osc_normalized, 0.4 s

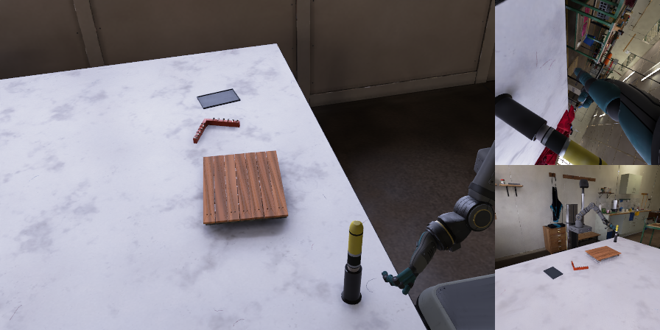R 585 264 901, 78 -44 -44, 47 88 -5, 0, tips 54 81 67, 20 67 88, 4 71 94. Base. Camera 969 1036 1802, -10 -80 -59, -98 17 -6

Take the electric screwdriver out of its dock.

[0.194, -0.113, 0.007, 0.004, -0.034, -0.001, 1.00, 0.000, 0.000, 0.000, 0.000, 0.000, 0.000, 0.000, 0.000, 0.000, 0.000, 0.000, 0.000]
